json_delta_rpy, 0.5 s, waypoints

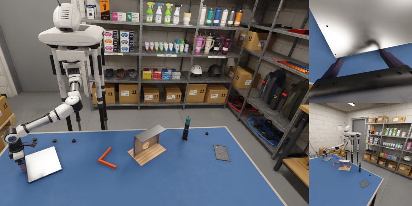R 789 -222 780, 1 -1 -100, 88 47 0, 110. Base. Camera 1642 414 1700, -85 15 -50, 14 99 7

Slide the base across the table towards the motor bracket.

{"arm": {"position": {"x": -47.4, "y": 54.3, "z": -0.7}, "rotation": {"roll": 0.7, "pitch": 0.2, "yaw": -17.4}}}
